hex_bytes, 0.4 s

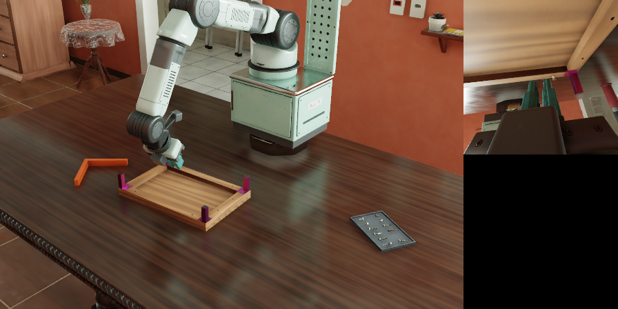R -164 750 1418, 25 77 58, -91 -2 42, 11. Camera 815, 0 46 89, 100 0 0

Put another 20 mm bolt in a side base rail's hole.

9475D06FE668A06570D96
